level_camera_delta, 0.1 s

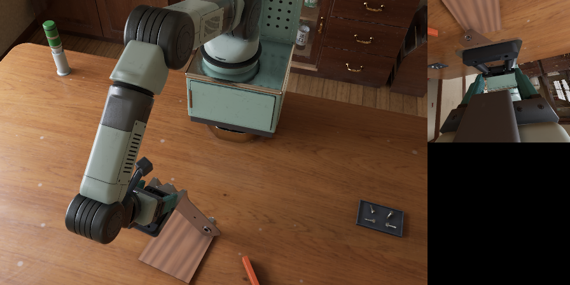R -118 789 519, 32 68 65, -90 1 44, 69. Camera 1002, 1 77 64, 100 -1 0

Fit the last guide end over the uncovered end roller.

R500500503500500500490
